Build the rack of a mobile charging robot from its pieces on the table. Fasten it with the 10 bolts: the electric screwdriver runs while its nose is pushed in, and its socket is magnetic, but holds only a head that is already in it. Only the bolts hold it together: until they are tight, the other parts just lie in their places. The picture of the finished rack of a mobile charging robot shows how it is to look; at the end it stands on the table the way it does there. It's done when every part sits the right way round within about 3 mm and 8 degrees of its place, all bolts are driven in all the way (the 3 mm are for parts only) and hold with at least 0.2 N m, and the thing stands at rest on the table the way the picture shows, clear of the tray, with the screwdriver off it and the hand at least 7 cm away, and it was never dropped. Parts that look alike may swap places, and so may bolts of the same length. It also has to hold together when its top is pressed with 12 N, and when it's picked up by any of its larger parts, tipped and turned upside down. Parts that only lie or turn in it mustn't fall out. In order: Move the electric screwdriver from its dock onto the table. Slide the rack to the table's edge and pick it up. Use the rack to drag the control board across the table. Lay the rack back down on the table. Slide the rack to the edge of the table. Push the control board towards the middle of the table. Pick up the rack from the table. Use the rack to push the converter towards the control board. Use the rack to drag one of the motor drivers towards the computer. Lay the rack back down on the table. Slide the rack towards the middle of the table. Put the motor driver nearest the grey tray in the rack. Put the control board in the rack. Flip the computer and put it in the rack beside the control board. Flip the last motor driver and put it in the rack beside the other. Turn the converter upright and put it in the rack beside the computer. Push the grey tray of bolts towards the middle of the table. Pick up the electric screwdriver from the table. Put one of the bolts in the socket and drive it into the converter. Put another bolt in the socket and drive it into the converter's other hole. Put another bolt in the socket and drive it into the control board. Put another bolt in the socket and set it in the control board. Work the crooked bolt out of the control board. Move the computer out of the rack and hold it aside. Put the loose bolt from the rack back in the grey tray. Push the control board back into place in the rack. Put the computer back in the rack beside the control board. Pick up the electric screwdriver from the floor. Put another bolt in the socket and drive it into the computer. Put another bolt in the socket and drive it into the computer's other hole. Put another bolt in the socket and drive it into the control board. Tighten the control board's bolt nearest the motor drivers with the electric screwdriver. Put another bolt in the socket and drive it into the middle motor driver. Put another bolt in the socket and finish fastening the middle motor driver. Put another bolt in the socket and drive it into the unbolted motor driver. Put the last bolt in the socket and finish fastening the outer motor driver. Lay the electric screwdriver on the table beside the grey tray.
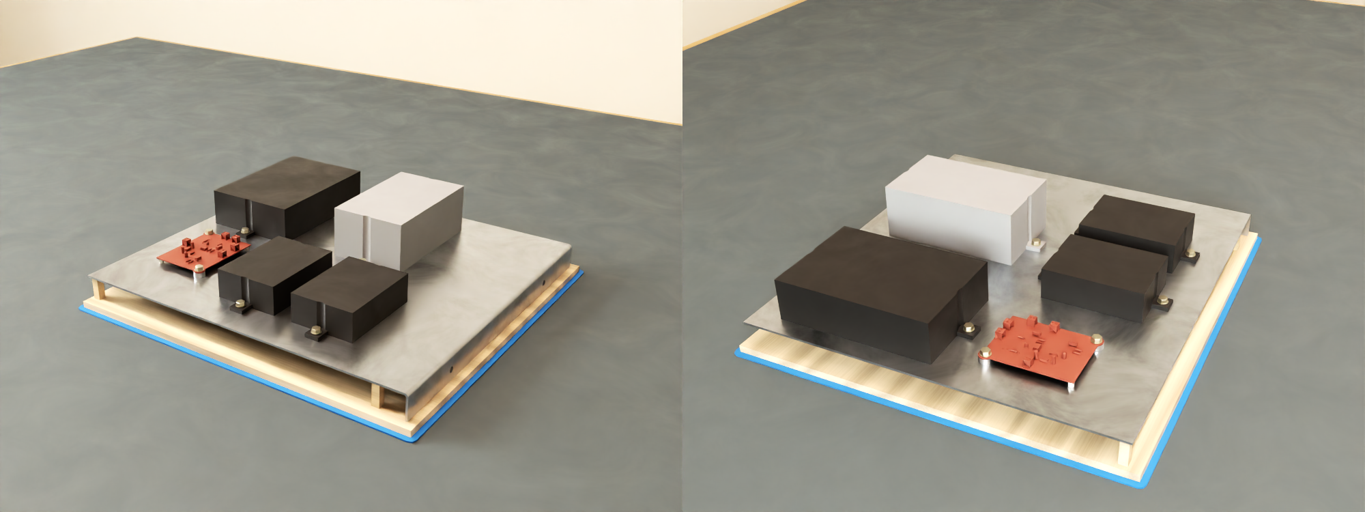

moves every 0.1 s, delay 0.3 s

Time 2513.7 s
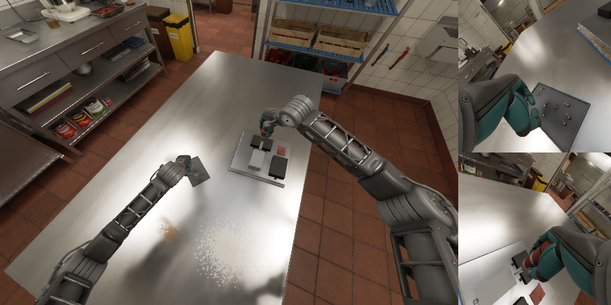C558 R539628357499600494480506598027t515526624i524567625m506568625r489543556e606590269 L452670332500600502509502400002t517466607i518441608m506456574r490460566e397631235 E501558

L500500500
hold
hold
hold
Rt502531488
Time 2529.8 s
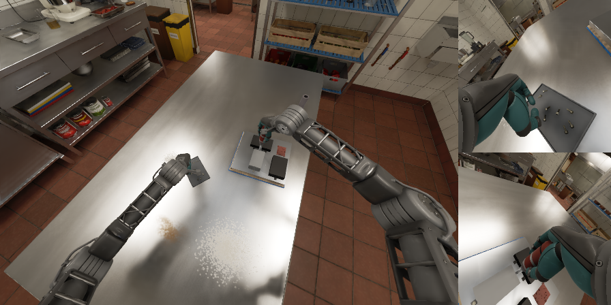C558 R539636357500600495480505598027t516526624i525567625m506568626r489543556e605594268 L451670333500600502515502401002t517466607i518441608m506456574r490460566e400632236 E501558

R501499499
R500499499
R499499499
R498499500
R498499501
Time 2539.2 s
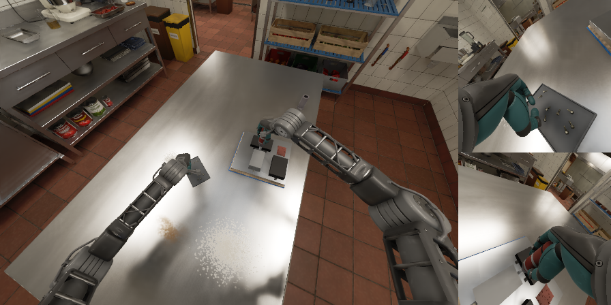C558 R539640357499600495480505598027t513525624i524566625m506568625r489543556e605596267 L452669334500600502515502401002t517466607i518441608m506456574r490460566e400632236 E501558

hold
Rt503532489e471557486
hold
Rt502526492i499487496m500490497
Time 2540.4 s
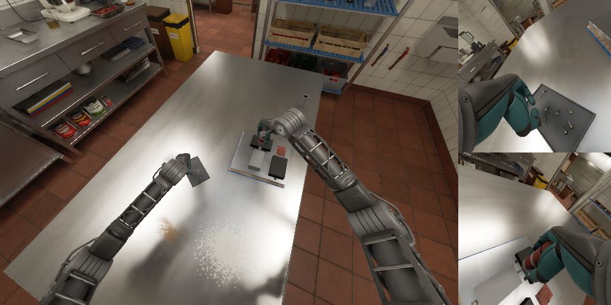C558 R538639357500600495480505598033t515522625i523569626m506570626r489543556e597609264 L451669333500600501515502401002t517466607i518441608m506456574r490460566e400632236 E501558

R500506499500500499500t499500500r500499505
Rr500499503
Rt500501500r500499504
R500502500500500500500t500501500i501495500m500494500r501499506
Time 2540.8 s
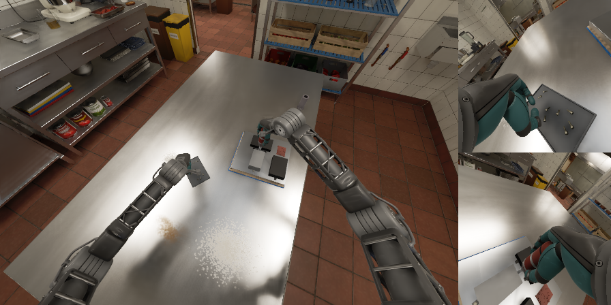C558 R538639357500600495480505598035t516521624i523571626m506571626r489542557e597609264 L452669334500600502515502401002t517466607i518441608m506456574r490460566e400632236 E501558

hold
Ri501494500m500494500
Ri500499500m500498499
Rt501512498i499495498m500494497r500500499
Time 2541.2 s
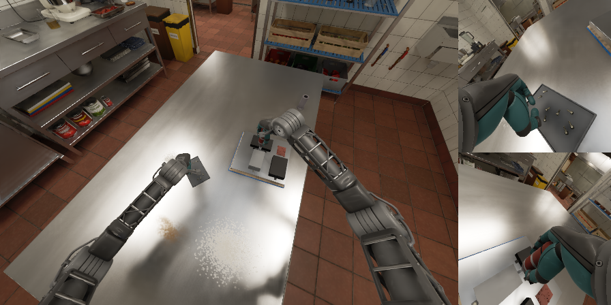C558 R538640357501600495480505598033t515521624i523569626m506570626r490541563e597609264 L452669334500600502515502401002t517466607i518441608m506456574r490460566e400632236 E501558

Rt502524494i498490497m500489495r500500497
Rt503532489i498485495m499484493
Rr500500497
Ri498484495m499483494r500500497
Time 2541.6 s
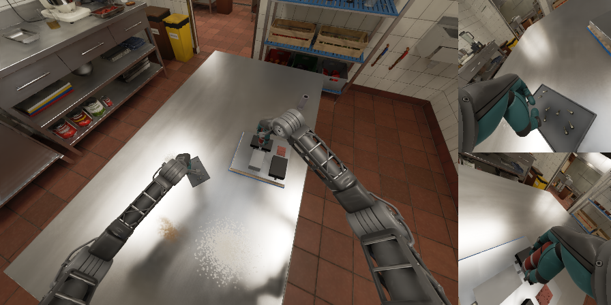C558 R538640357500600496480504598030t515522624i524566626m506567626r490541566e597609264 L452669334500600502515502401002t517466607i518441608m506456574r490460566e400632236 E501558

hold
Rr500500497
Rt502531490m500484493
Ri497485495r500500497
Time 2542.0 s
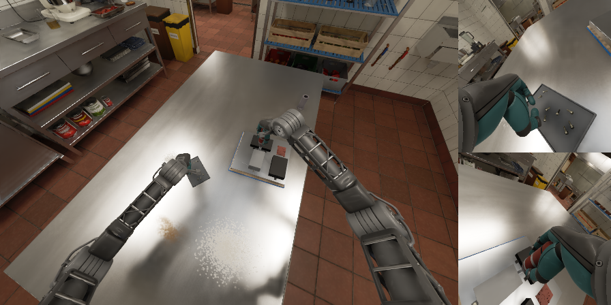C558 R538640357501600495480505598027t515524624i524565625m505566625r490541562e597609264 L452669334500600502515502401002t517466607i518441608m506456574r490460566e400632236 E501558

hold
Rr500501498
hold
Rt503531489r499501498
Rr499501498
hold
R500499499r500501499
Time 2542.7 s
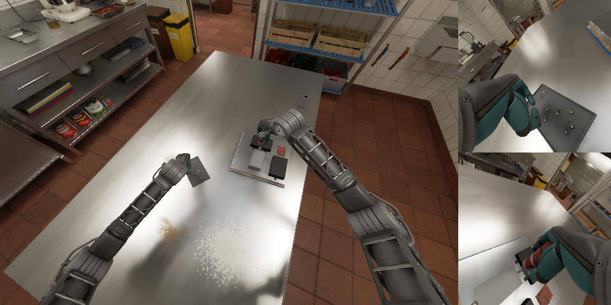C558 R538640357500600495480505598027t515523624i524565625m506566626r490541558e597609264 L452669334500600502515502401002t517466607i518441608m506456574r490460566e400632236 E501558

R500495499
R500491499
R500488500
R500486501
R500487501
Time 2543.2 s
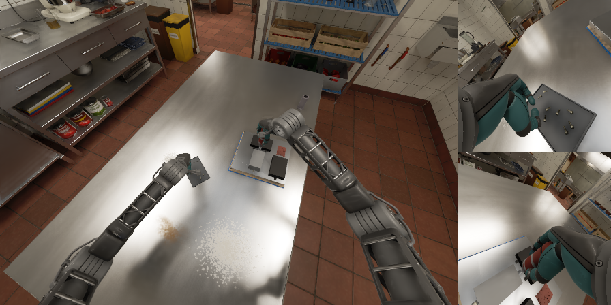C558 R538639357501600495480505598027t515524624i524565625m506566626r490543556e597609264 L452669334500600502515502401002t517466607i518441608m506456574r490460566e400632236 E501558

R500484500
R500480500t502531490
R499477501
R499478500
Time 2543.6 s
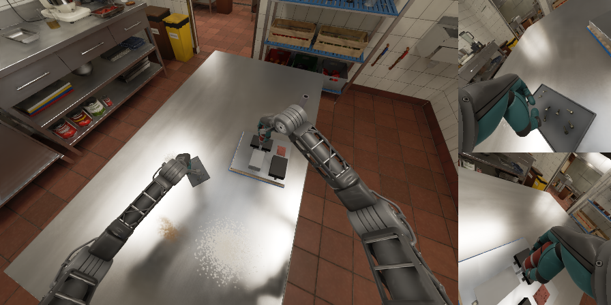C558 R538635357501600495480505598027t516523624i524565625m506566626r490543555e597608265 L452669334500600502515502401002t517466607i518441608m506456574r490460566e400632236 E501558

R499485500
R500492500t502531489
hold
hold
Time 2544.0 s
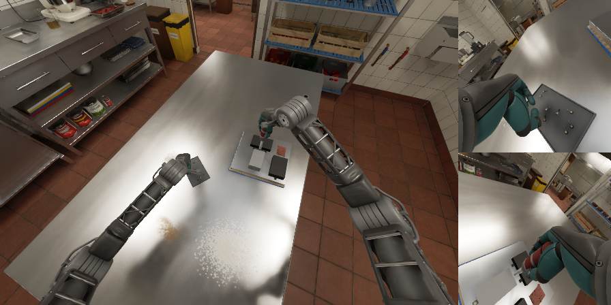C558 R538627357501600495480505598027t515523624i524565625m506566626r490543555e597605267 L452669334500600502515502401002t517466607i518441608m506456574r490460566e400632236 E501558

hold
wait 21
Rt501531489
hold
hold
